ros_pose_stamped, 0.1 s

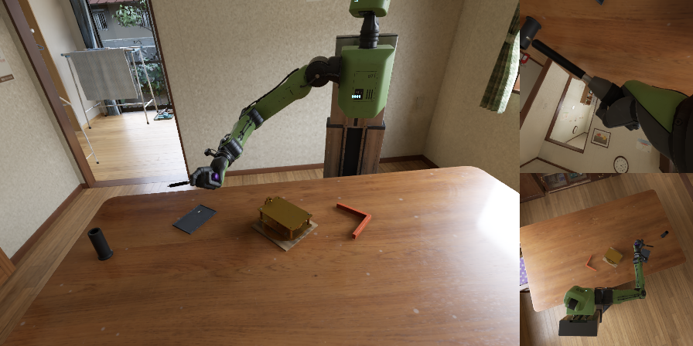R 591 -490 1024, 84 -25 48, 53 20 -82, 0, tips 35 63 103, 20 37 68, 5 36 68, -9 33 62. Base. Camera 1207 -95 1440, -82 -25 -51, -26 96 -6
pose: {position: {x: 0.5908, y: -0.4902, z: 1.0238}, orientation: {x: -0.229, y: 0.454, z: -0.588, w: 0.629}}
gripper: {position: 0.0000}
thumb: {thumb_x: 0.0351, thumb_y: 0.0635, thumb_z: 0.1032}
index: {index_x: 0.0199, index_y: 0.0372, index_z: 0.0682}
middle: {middle_x: 0.0054, middle_y: 0.0359, middle_z: 0.0679}
ring: {ring_x: -0.0091, ring_y: 0.0331, ring_z: 0.0618}
base: {forward: 0.0000, left: 0.0000, turn_left: 0.000}

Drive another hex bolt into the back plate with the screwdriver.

pose: {position: {x: 0.5877, y: -0.4823, z: 1.0246}, orientation: {x: -0.224, y: 0.458, z: -0.570, w: 0.645}}
thumb: {thumb_x: 0.0342, thumb_y: 0.0655, thumb_z: 0.1022}
index: {index_x: 0.0215, index_y: 0.0462, index_z: 0.0562}
middle: {middle_x: 0.0051, middle_y: 0.0469, middle_z: 0.0589}
ring: {ring_x: -0.0099, ring_y: 0.0440, ring_z: 0.0528}
